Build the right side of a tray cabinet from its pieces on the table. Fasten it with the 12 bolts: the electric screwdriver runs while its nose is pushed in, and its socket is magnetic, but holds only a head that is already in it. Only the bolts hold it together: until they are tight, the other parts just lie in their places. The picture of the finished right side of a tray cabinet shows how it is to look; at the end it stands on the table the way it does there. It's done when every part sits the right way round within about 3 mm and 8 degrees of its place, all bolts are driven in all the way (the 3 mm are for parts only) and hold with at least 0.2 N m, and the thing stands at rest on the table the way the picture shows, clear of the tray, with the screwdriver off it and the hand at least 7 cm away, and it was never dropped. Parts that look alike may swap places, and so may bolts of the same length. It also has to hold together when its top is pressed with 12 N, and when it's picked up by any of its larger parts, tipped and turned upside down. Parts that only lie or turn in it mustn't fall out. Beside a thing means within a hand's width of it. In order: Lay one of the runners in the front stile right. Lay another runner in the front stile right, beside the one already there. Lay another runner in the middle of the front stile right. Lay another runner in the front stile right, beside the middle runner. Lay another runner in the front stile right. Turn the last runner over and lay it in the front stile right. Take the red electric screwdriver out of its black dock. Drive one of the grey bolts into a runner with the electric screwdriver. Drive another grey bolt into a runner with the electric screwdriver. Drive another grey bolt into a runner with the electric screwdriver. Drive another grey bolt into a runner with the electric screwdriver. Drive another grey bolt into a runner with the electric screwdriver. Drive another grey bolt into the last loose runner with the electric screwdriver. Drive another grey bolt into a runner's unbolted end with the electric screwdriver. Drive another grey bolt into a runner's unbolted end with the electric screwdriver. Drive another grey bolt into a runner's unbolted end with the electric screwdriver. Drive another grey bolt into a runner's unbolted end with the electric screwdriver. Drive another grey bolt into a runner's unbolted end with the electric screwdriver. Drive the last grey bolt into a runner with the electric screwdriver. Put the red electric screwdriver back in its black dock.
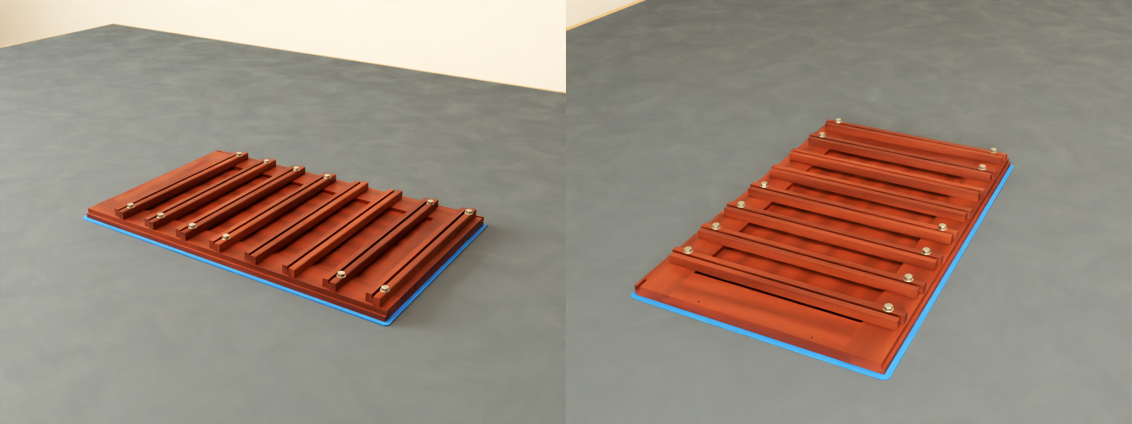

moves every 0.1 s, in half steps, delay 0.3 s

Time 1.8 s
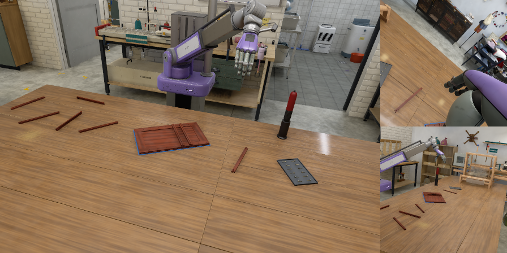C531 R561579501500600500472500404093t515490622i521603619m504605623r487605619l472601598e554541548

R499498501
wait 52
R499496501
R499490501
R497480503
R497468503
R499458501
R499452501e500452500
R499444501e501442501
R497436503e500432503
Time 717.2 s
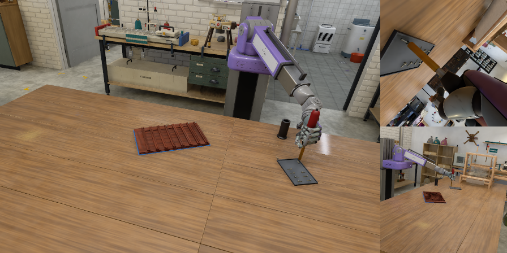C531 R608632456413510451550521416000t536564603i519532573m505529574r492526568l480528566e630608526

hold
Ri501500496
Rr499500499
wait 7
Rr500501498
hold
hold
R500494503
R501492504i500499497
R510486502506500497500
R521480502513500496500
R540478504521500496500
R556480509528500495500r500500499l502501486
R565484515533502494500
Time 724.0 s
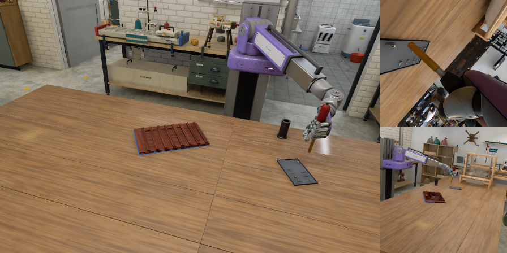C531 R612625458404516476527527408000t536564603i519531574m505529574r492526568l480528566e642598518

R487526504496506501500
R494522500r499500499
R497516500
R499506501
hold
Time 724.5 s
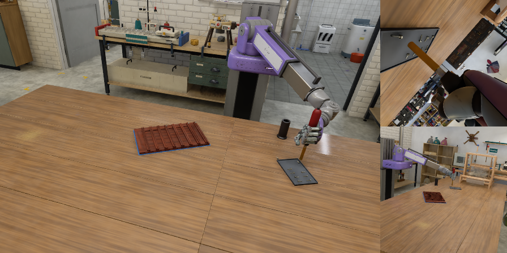C531 R606630459401509486516519403000t536564603i519531574m505529574r492526568l481528566e641608515

hold
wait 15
R500498503
R499502504
R500508506r499500498
R499508504
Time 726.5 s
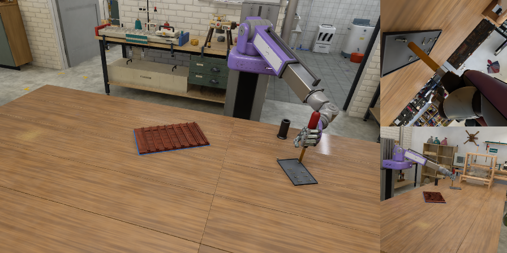C531 R606632459401509486516519403000t536564603i519531574m505529574r492526568l480528566e641610515

R499506501
R499504499
R500502494499502499500
R500498489499506499500
R499498487500510500500r500500498
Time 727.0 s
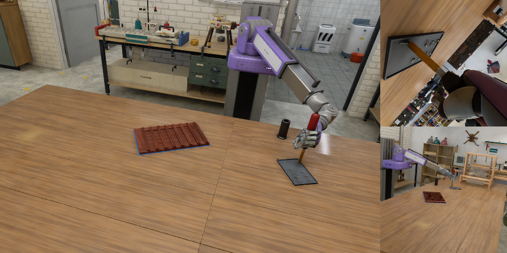C531 R606634459401509486516519403000t536564603i519531574m505529574r491526568l480528566e641611515

R494498494501516499500
R494498506501520499500
R497498514500520500500
R501498518500516500500r501500499
R502498523
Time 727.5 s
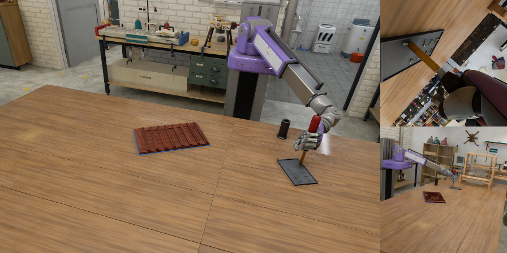C531 R605634457401510494508519402000t536564603i519531574m505529574r491526568l480528566e643612510

R504498524500502500500
R502498523500494500500
R503498517500490500500
R500498511500490500500
R500496506500492500500
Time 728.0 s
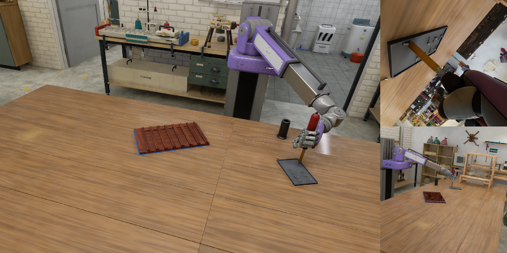C531 R606634463400510501500519402000t536564603i519531574m505529574r492526568l480528566e646612511

R499492504r499500498
R499488501
R497484497
R496486496
hold
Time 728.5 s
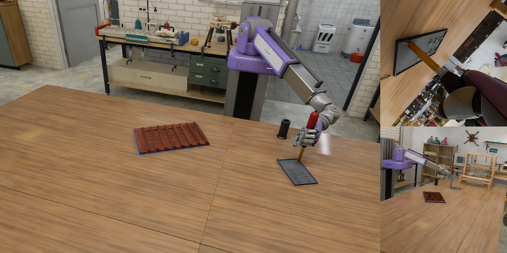C531 R606633464400509496506519402000t536564603i519531574m505529574r492526568l480528566e645611515

Rr500500499
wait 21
Rr500499499
hold
hold
hold
hold
Rr500500498
hold
R500496503499504499500
R500496506499516499500
R501498507499528499500
R503498509501536499500
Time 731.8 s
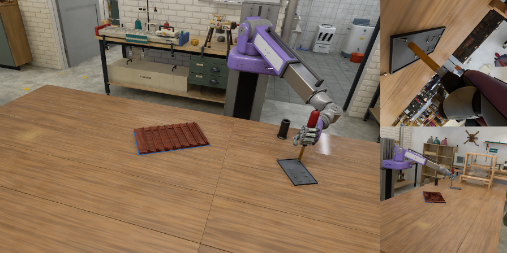C531 R606632463400509496506519402000t536564603i519531574m505529574r492526568l480528566e644610514

R504500510501538499500
R504500510501538499500r499501499
R503504509499532499500
R501506507499520499500
R498508507
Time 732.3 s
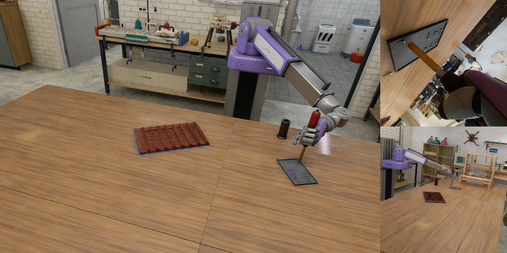C531 R606632465402509518484519403000t536564603i519531574m505529574r492526568l480528566e650611505

R498504510
R497498511
R498492510
R498488507r500500498
R498488507
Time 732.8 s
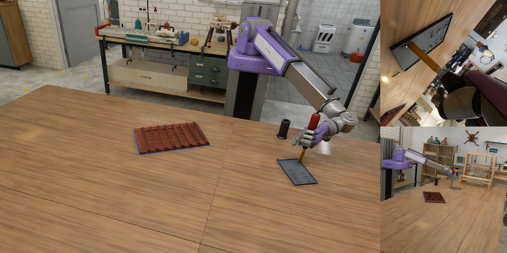C531 R607634468406509532470519406000t536564603i519531574m505529574r491526568l480528566e652613500

R498488510
R500488514
R501490516r500499499
R501492516
R500494514
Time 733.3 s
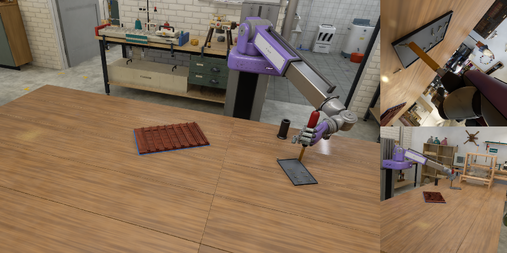C531 R607632469406509532470518406000t536564603i519531574m505529574r491526568l480528566e652611502

R501496510
R500494506
R499492501
R496490501
R491490506
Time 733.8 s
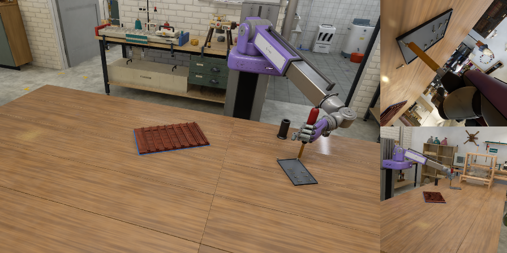C531 R607631472406510532470518406000t536564603i519531574m505529574r492526568l480528566e652610504

R490492507r500500498
R491494506
hold
hold
hold
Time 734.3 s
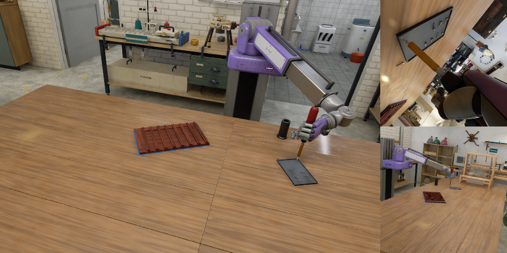C531 R606630473406509532470519406000t536564603i519531574m505529574r492526568l480528566e651609504

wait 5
Rr500501499
hold
R500498503
R503498503
R504498504
R504498504r500500498
hold
hold
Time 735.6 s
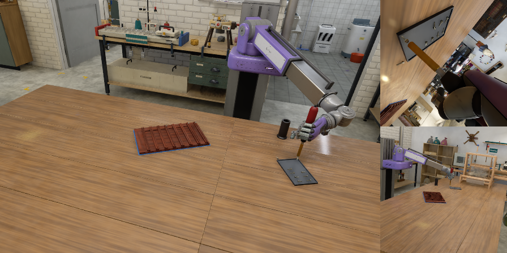C531 R606630473406509532470519406000t536564603i519531574m505529574r492527568l480528566e651609505

R500498503
Rr500499498
hold
R499496501
hold
Rr500500499
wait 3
R499498501
R499500501
R497500503r499500499
R497500503
